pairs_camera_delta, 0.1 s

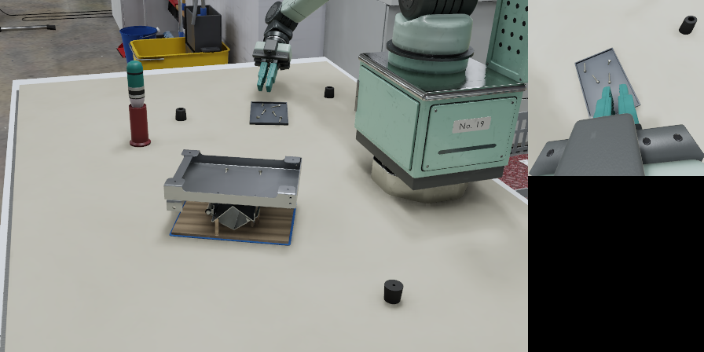R 2 -237 1661, -22 88 -42, -97 -14 22, 12. Camera 591, 2 -89 -45

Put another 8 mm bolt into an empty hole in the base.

position x=+0 y=+4 z=+2 rotation rx=-1.6 ry=-0.6 rz=+0.0
